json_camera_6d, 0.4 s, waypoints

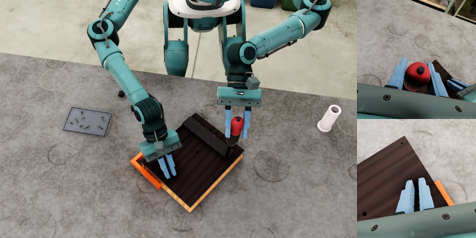R -26 161 1090, 28 88 38, -89 39 -24, 10. L 153 38 961, -6 100 8, -100 -6 0, 34. Base. Camera 1830, 0 -54 -84
{"right": {"position": [-0.026, 0.161, 1.090], "rotation": [0.362, 0.269, -0.892, -0.887, 0.392, -0.242], "gripper": 0.010}, "left": {"position": [0.153, 0.038, 0.961], "rotation": [-0.007, 0.080, -0.997, -0.998, -0.056, 0.003], "gripper": 0.034}, "base": [0.000, 0.000, 0.000]}

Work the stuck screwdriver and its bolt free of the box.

{"right": {"position": [-0.034, 0.176, 1.115], "rotation": [0.376, 0.314, -0.872, -0.892, 0.378, -0.249], "gripper": 0.011}, "left": {"position": [0.172, 0.042, 0.962], "rotation": [0.013, 0.087, -0.996, -0.999, -0.036, -0.016], "gripper": 0.010}, "base": [0.000, 0.000, 0.000]}
